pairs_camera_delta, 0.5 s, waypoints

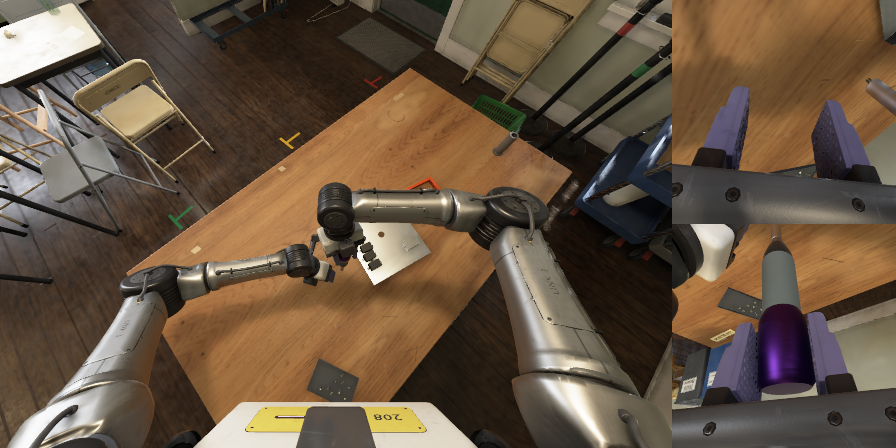R 21 78 577, 12 65 75, 93 -35 14, 36. L -41 174 765, 37 41 83, 89 10 -44, 50. Base. Head 0 69. Camera 883, 0 -36 -93

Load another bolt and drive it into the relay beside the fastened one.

R: position x=+3 y=+7 z=-2 rotation rx=-0.1 ry=+0.3 rz=+0.6 grip=-36 | L: position x=+1 y=-28 z=-7 rotation rx=-46.3 ry=-5.6 rz=-21.4 grip=-10 | base forward=+1 left=+0 turn_left=+0.0 | head pan=+0.8 tilt=+0.0
